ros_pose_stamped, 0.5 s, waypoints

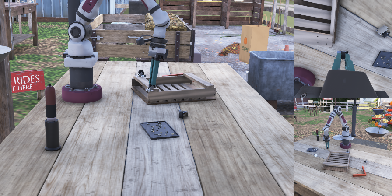R 304 -120 108, -12 -10 -99, 37 -93 4, 11. Camera 271 -1607 475, 1 96 -28, 100 0 2
pose: {position: {x: 0.3040, y: -0.1202, z: 0.1080}, orientation: {x: 0.979, y: 0.188, z: -0.070, w: 0.035}}
gripper: {position: 0.0105}

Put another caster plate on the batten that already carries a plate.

pose: {position: {x: 0.3191, y: -0.0484, z: 0.1174}, orientation: {x: 0.986, y: 0.153, z: -0.064, w: 0.023}}
gripper: {position: 0.0063}
